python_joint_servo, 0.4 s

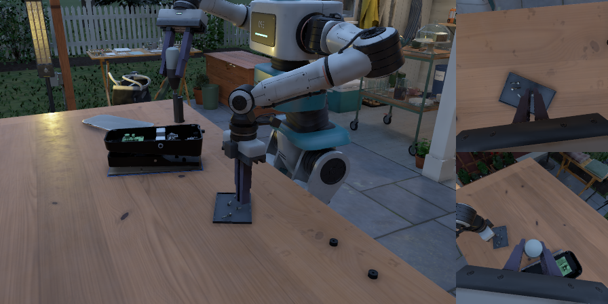R joints 109 -3 -86 79 -89 71 -145, 478 187 1090, 32 38 -87, 76 -65 0, 37. L joints 97 81 -122 117 -101 68 50, 347 388 796, 0 0 -100, -20 98 0, 9. Torso joints 349. Base. Camera 646 1205 1282, -28 -88 -38, -95 30 0
right.servo_j([1.901, -0.052, -1.501, 1.373, -1.546, 1.245, -2.523])
right.gripper.move(0.037)
left.servo_j([1.697, 1.409, -2.121, 2.047, -1.756, 1.184, 0.871])
left.gripper.move(0.009)
torso.move(0.349)
base.move(0.000, 0.000, 0.000)

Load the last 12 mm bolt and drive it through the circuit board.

right.servo_j([1.902, -0.051, -1.500, 1.374, -1.545, 1.246, -2.523])
right.gripper.move(0.027)
left.servo_j([1.670, 1.390, -2.130, 2.029, -1.770, 1.150, 0.878])
left.gripper.move(0.010)
